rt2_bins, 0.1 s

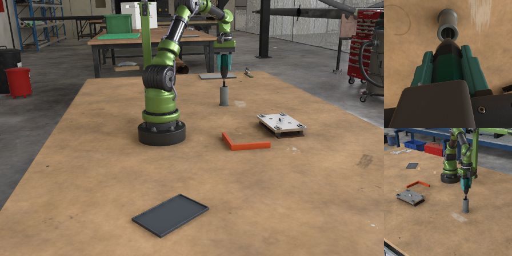R 321 394 936, 0 -1 -100, 96 -26 0, 34. Camera -70 -1216 1199, 14 94 -32, 99 -15 -2

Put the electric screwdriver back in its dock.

0 128 128 122 128 128 128 255
